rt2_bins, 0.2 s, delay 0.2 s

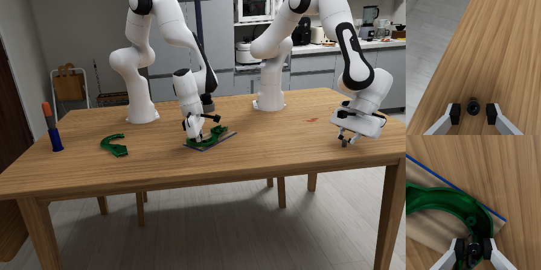R 480 -75 40, 7 17 -98, 97 -25 2, 24. L 620 488 33, 19 -54 -82, -94 -34 0, 35. Camera 1608 -130 519, -92 6 -38, 9 99 -7

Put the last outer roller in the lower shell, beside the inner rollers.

0 128 128 128 128 128 128 177 127 128 127 128 128 128 143
